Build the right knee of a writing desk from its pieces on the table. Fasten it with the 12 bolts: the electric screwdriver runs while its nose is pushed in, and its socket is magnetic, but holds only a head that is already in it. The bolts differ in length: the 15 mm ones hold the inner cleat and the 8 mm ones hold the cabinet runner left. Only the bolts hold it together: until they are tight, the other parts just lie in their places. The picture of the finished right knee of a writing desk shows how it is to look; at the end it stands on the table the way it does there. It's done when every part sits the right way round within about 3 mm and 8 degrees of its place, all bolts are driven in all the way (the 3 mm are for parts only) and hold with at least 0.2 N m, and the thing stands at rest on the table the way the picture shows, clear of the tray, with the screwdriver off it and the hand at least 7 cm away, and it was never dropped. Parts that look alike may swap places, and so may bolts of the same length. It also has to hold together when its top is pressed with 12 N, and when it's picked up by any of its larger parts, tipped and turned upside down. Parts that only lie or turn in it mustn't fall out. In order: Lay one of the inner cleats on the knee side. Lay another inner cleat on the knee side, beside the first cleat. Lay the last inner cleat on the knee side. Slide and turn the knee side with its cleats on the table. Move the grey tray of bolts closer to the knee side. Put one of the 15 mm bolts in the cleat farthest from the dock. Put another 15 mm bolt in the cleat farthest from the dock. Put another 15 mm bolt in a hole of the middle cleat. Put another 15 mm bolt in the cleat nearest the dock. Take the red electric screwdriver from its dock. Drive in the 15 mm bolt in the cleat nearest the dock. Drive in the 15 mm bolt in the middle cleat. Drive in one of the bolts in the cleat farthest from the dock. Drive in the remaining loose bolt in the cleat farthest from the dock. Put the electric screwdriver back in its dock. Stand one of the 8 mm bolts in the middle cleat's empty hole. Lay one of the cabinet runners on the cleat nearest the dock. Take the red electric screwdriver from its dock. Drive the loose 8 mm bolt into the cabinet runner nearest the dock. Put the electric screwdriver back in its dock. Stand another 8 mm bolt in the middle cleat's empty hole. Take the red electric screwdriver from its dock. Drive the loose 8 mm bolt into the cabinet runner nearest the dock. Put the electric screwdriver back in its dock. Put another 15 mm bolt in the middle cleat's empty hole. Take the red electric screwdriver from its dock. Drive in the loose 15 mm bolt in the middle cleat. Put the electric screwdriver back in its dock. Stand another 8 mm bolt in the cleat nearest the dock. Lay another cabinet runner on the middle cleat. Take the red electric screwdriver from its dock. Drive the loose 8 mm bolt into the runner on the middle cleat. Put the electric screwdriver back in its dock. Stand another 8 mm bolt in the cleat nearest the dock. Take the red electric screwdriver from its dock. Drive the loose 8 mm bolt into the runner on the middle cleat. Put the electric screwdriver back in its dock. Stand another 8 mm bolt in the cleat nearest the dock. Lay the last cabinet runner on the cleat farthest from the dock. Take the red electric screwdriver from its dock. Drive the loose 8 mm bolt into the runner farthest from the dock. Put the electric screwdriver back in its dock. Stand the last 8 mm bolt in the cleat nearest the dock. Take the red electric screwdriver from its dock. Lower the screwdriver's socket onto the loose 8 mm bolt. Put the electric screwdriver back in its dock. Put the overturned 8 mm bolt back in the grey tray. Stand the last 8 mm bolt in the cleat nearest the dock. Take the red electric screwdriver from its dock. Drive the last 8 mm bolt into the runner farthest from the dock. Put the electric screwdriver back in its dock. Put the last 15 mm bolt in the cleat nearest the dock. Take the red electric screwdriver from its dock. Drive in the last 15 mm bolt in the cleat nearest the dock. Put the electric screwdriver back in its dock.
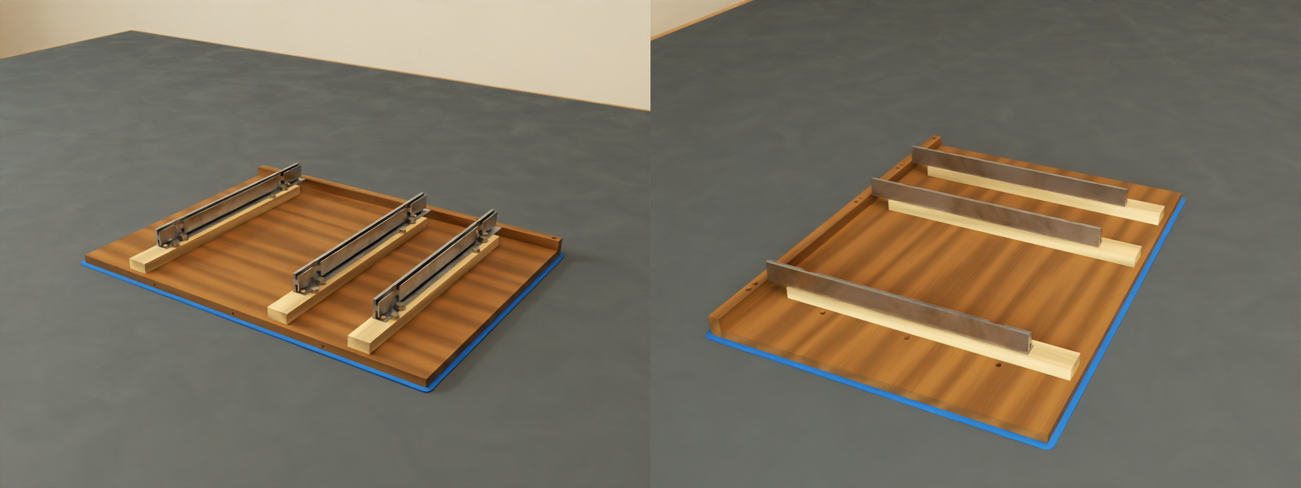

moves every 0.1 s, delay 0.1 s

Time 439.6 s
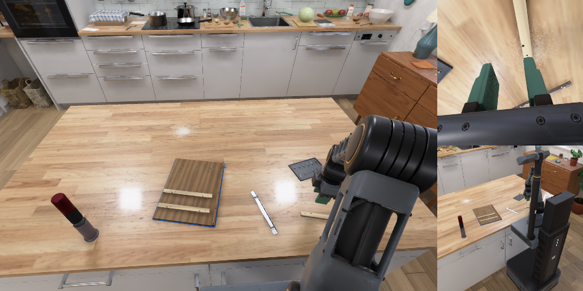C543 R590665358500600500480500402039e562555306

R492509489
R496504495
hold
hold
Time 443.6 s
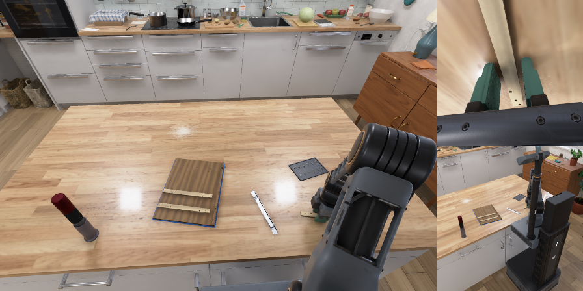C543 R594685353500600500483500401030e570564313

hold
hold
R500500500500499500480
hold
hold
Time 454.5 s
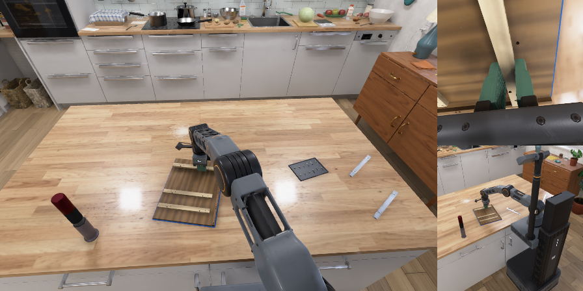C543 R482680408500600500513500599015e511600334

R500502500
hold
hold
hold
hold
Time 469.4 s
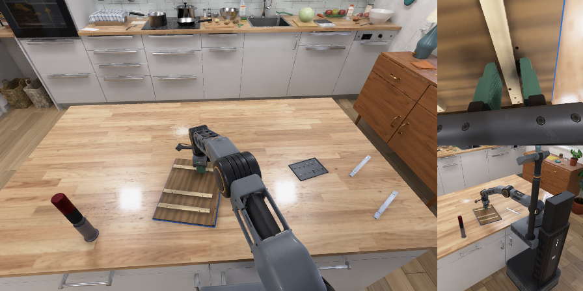C543 R482681408500600500513499599026e511601334

R511479488499484500500
R512486485500475500494
R512492485500469500500
R511495486500467499500
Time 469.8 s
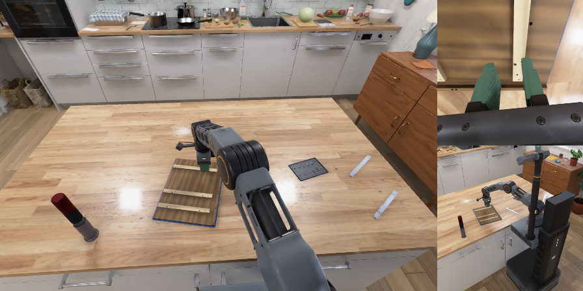C543 R485673405500600500495500600029e513588331

R510497487500468499500
R511497488499468500500
R511497489499468500500
R511498489500468500500
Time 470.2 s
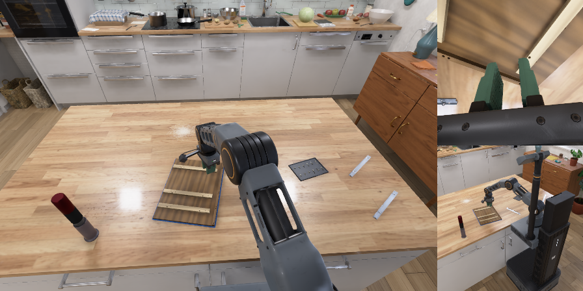C543 R490671398500600500443500582023e516580328

R510498488500468500500
R511497487499468500500
R512496486499468499500
R513496486500470500500
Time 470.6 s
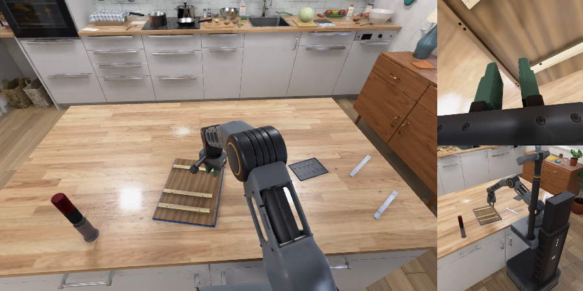C543 R495670393500600500411500546023e518574325

R513497486500478500500
R512498488500488500500
R508499492500495500500
hold
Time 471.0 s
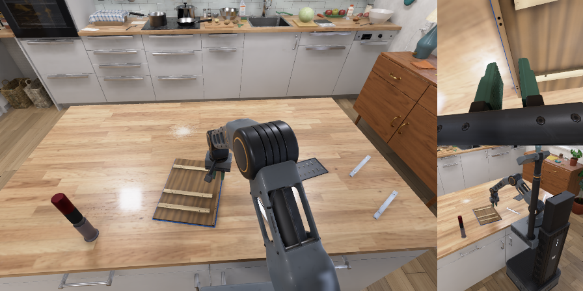C543 R500668387500600500401500514023e521568322

hold
hold
hold
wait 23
R500502499500500500496
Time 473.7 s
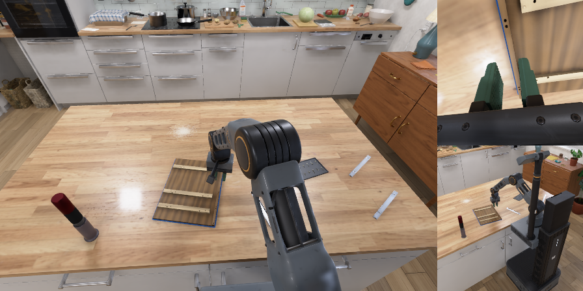C543 R501668386500600500401500513023e521567321

R500507496
R499513493
R498519490500500500506
R497523489
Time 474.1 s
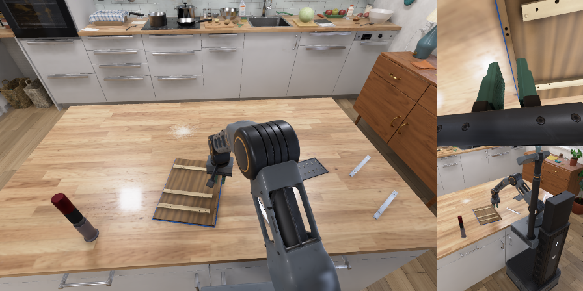C543 R501672384500600500401500513019e521568322

R498523493
R499520497
R500513499
R501508499
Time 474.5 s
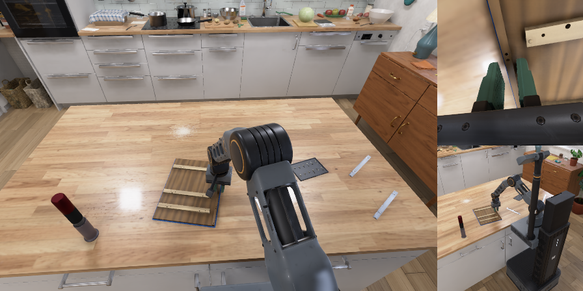C543 R500682381500600500401500513019e519572324

R501504499
hold
hold
R500499500500500500481
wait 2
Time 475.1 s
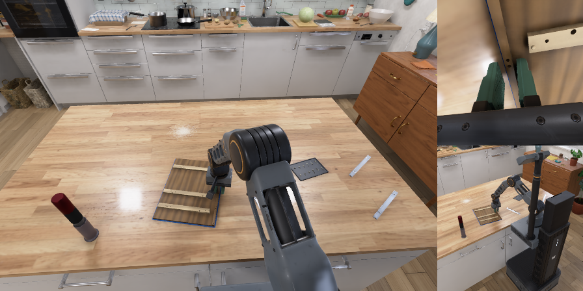C543 R501683381500600500401500513019e519573325

hold
hold
hold
hold
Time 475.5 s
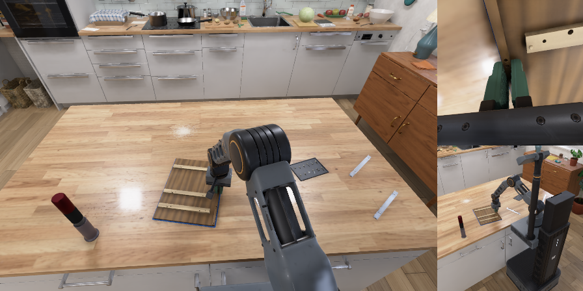C543 R500683381500600500401500513008e519573325

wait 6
R501498500
R501497500
R501496500
R501495500
R501495499
R500496497500502500500
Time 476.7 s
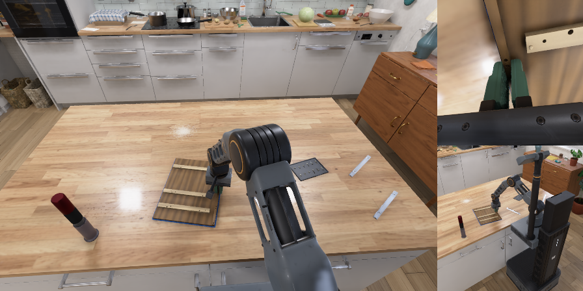C543 R500682381500600500401500513008e519572324

R499497495500503500500
R499498492500505500500
R499499488500507501500
R499500486500508501500
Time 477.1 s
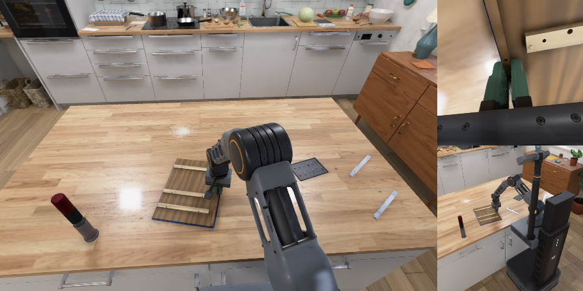C543 R500682379501600500401501517008e519571323

R498500483500509500500
R497500481500511500500
R496499478500512500500
R495499477500513500500
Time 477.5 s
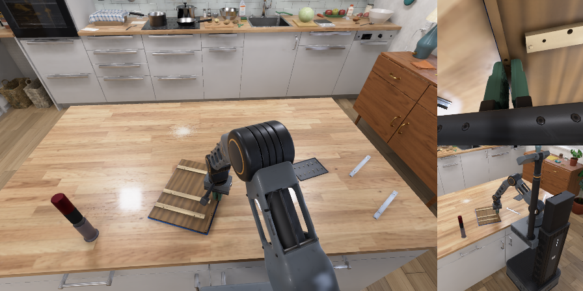C543 R499682371501600500405501531008e518567320

R494498477500513500500
R493498478500513501500
R494498478500513501500
R494499478500513500500
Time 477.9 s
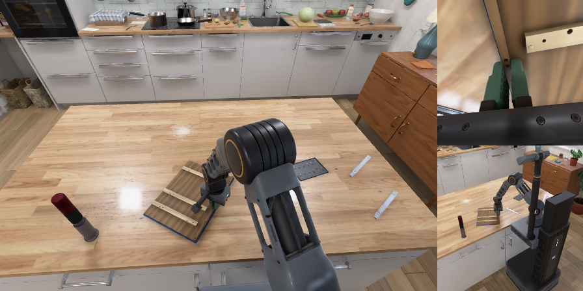C543 R497681362501600500413501549008e517563316

R494499479500513500500
R493500480500513500500
R492500481500512501500
R492499483500511501500
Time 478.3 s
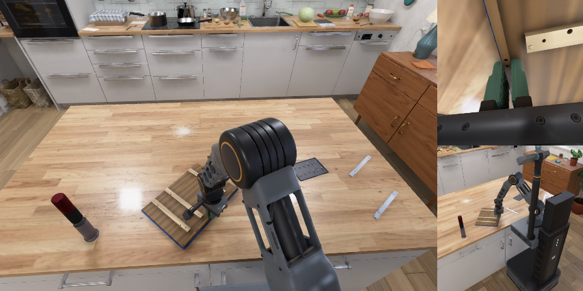C543 R494682352501600500424501565008e515560312

R494499485500509500500
R495499488500508500500
R496499490500506500500
R497499492500505500500
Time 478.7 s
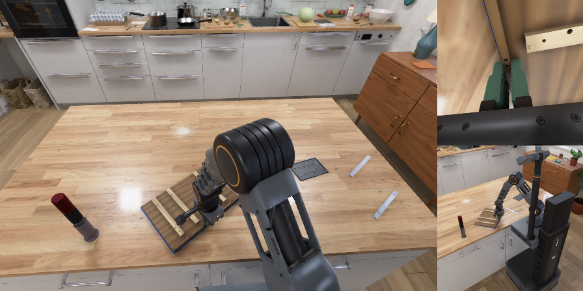C543 R491681346501600500434501575008e513559309

R498499495
R499500498500502501500
hold
R500501499
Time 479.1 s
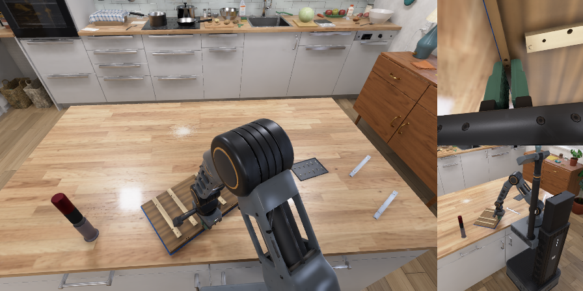C543 R490681343501600499437501578008e512558307

R501502499500501500500
R501502499
R501501500
R500501500
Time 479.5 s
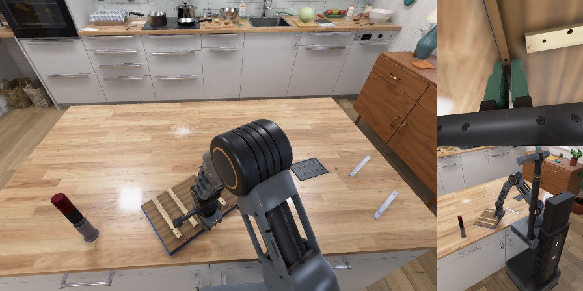C543 R490682343501600500438500578008e512559308

hold
R500500500
hold
hold
hold
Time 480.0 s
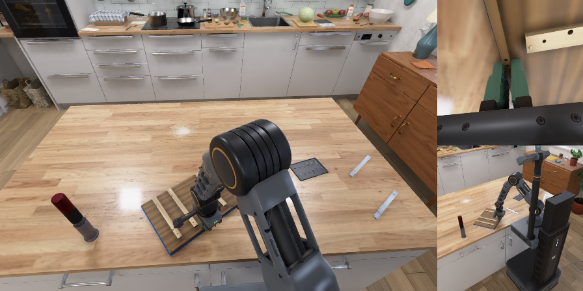C543 R490683343501600500438501578008e512559308

R500500500500500500514
R500500500500500500512
hold
hold
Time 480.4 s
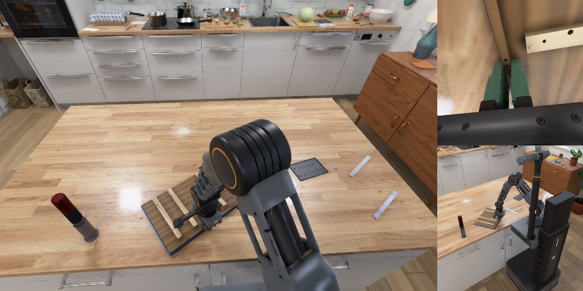C543 R490683343501600500438501578012e512559308

hold
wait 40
R500497500
R500488500
R503480501500501500540
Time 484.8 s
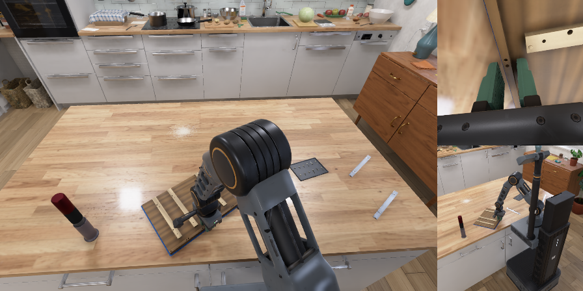C543 R490683343501600500438501578020e512559308

R512475506500505500540
R524477513500511500540
R533487520500519500540
R538496524500526500535
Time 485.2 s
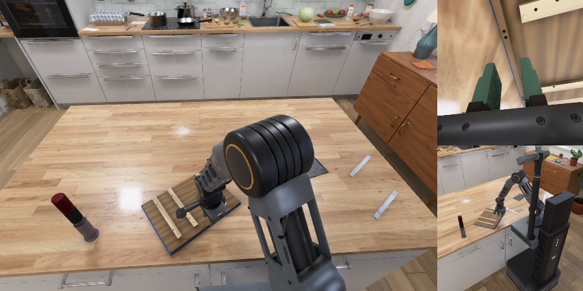C543 R496673346500600500445500583032e518553304

R540499526499531500500
R540499525500533500500
R537500523500533500500
R534500521500532500500
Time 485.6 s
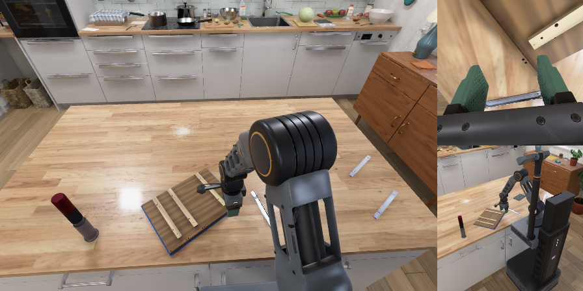C543 R510672355500600499479501598064e527554308

R532499520500532499500
R531499519500533499500
R530500518500533500500
R529500518501532500500
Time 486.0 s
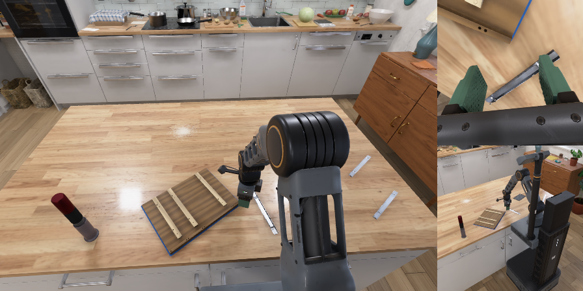C543 R527671365500600499535501594067e533556312

R528500517500533499500
R526500517500533499500
R526500516500532500500
R528499516501532500500
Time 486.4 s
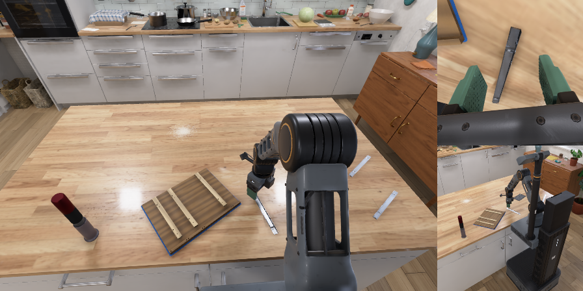C543 R538671372500600499571501570067e539559316

R528499516501532500500
R528500516500533500500
R527500517500533500500
R528499518500532500500
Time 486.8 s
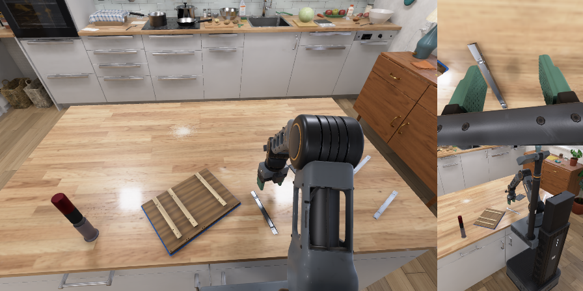C543 R551671380499600500598501522067e545562319

R529498518500532500500
R530498519500533499500
R531499521500533499500
R532499521500532500500
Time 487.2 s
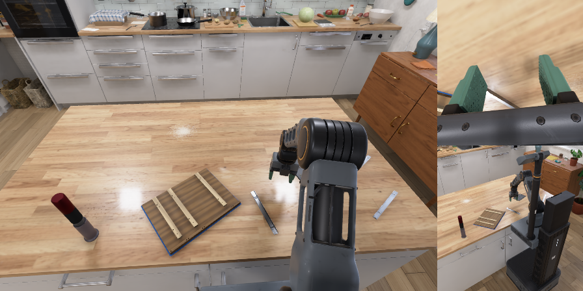C543 R564671388500600500596500472067e551568323

R534499520501533500500
R536499519501533500500
R537499520500532500500
R538499523500531500500
